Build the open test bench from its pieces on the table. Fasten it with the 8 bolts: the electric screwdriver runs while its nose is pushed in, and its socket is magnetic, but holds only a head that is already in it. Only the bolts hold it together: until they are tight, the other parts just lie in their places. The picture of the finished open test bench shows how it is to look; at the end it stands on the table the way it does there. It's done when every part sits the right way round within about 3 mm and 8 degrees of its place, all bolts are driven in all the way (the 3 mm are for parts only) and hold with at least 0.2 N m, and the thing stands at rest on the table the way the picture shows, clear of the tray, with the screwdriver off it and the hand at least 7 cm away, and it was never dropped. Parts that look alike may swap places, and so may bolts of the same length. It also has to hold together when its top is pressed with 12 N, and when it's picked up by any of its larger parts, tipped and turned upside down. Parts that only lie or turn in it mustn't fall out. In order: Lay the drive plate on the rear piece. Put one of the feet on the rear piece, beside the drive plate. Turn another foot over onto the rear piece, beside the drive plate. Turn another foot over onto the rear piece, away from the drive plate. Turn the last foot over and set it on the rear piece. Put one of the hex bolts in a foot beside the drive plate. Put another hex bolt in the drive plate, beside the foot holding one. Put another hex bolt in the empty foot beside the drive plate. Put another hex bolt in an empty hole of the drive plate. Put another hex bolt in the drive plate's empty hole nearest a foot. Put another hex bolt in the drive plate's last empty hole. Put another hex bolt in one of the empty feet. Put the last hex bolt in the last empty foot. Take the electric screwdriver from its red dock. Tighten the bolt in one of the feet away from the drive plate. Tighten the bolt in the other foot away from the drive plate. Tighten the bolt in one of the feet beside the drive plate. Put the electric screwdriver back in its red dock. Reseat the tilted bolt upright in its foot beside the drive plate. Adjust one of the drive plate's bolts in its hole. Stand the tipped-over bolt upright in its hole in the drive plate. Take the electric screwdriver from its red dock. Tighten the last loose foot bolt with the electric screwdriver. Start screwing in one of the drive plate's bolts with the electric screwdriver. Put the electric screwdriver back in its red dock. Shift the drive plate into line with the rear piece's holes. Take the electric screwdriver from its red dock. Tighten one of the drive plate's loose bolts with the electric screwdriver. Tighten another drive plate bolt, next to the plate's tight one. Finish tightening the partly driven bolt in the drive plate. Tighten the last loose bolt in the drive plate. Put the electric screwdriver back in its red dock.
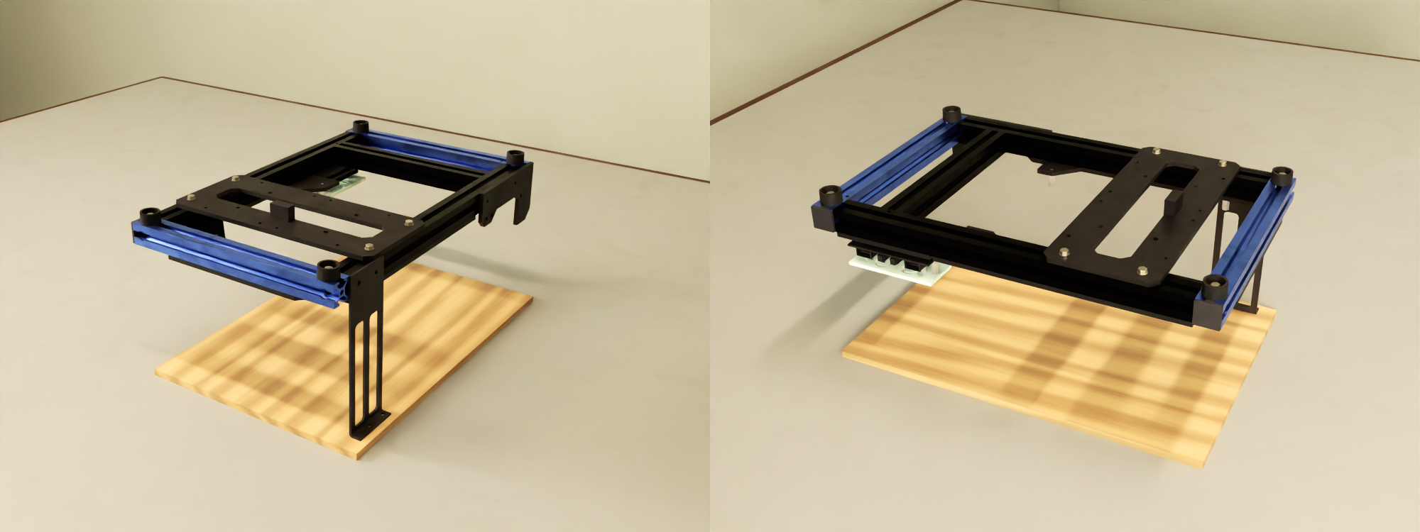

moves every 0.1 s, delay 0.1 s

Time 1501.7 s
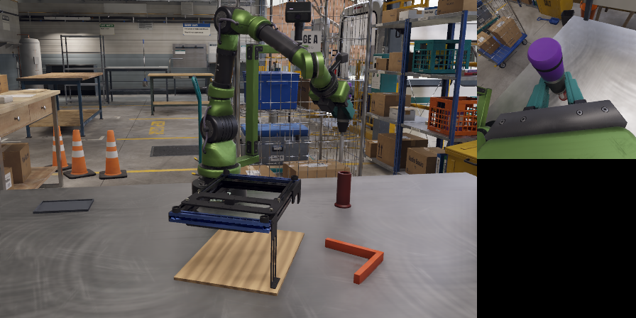C513 R576540563549559565580500440033e498477578

R505510506500497500500
R501505501
hold
hold
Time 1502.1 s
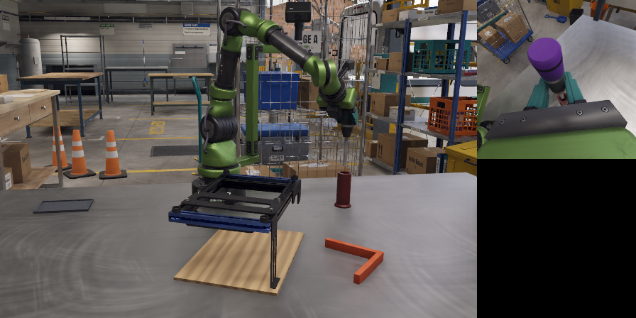C513 R579545568544559568583500445033e501478576

hold
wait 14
R500500500
R500506501
R501513502
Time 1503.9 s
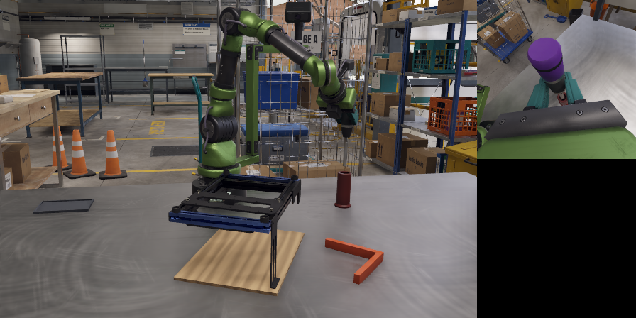C513 R579545568545559567583500445033e501478576

R501519503
R500523503
R500525501
R500526499
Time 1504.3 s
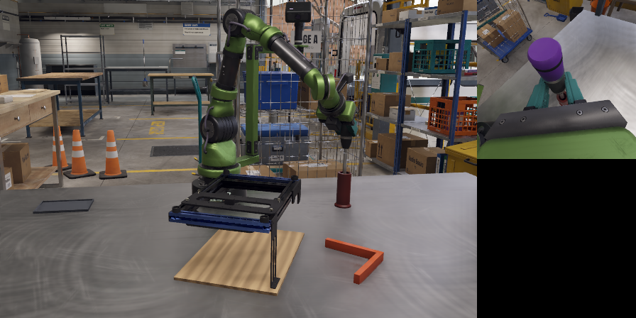C513 R580554569545559567583500445033e503479573

R499527499
R499526499
R500523500
R500520500
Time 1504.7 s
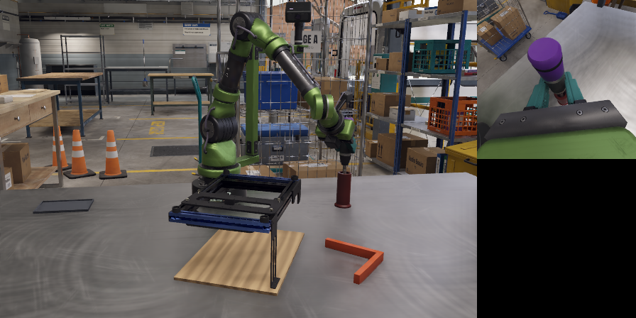C513 R579566569545559568583500445033e508481568

R499515501
R499511501
R500507500
R500504501
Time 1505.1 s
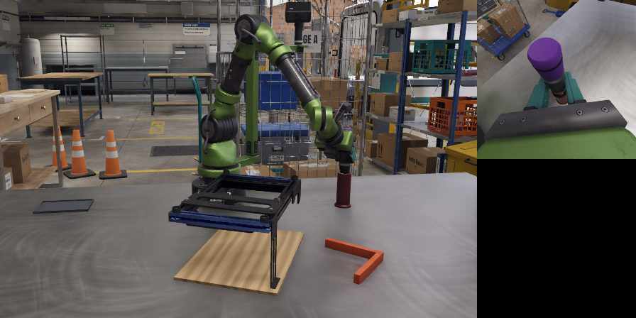C513 R579573569545559567583499445033e512483565

R501503502
hold
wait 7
R501503502501500500527
hold
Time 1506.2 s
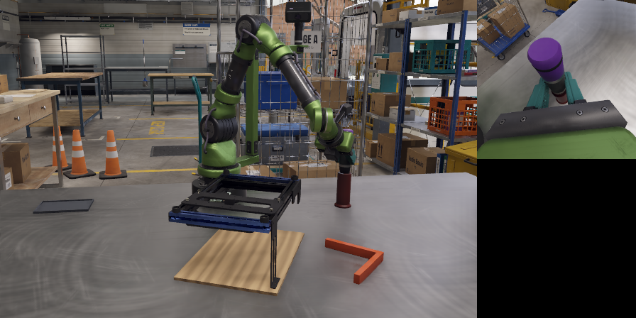C513 R579573568545559567583500445033e512484565

hold
hold
hold
hold
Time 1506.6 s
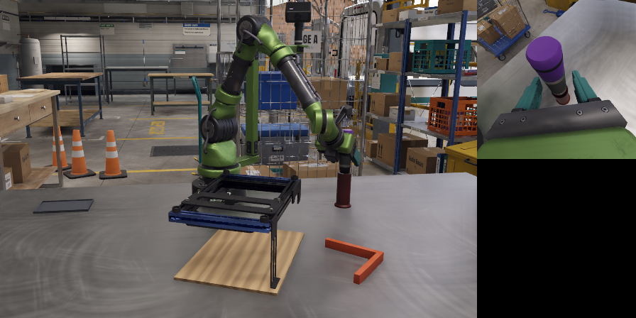C513 R580574569545558568583500445060e513484564

hold
R498498496
R495497492
R493496489
R490495487
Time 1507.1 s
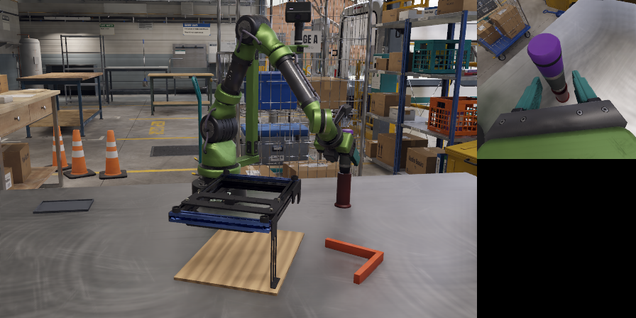C513 R578573567545558568583500444060e512484564

R488494485
R489494485
R491496487
R493497491
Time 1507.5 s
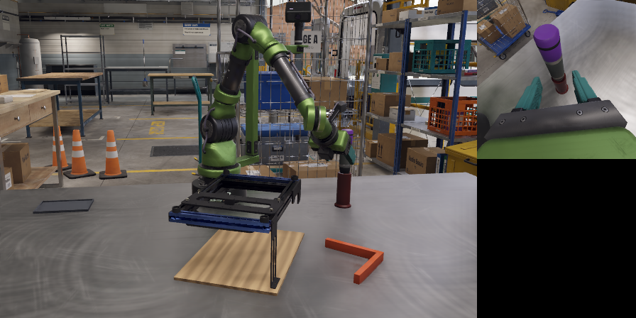C513 R574571560545558568583500444060e510483563

R496498494
R498499495
R499500497
hold
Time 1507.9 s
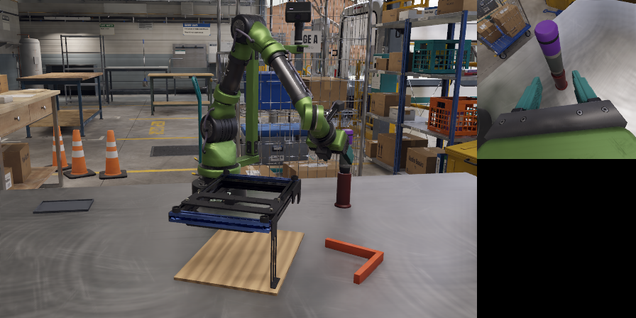C513 R572570557545558568583500444060e509484562

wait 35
R499499499499500500472
R497498494498500500500
R493496488497500499500
R488493479494499499500
